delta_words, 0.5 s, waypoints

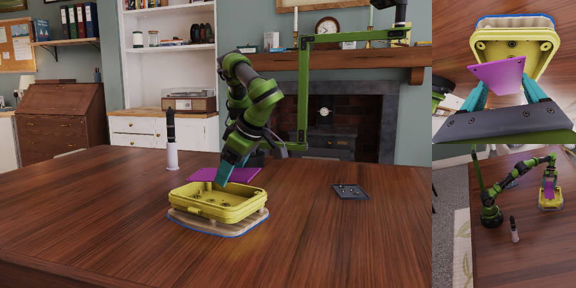R 27 231 793, -33 85 41, -52 20 -83, 72. Camera 343, 0 20 98, 100 2 0

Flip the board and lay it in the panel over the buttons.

R left 11 down 33 near 4 tipnear 5 cw 5 tipleft 13 close 5
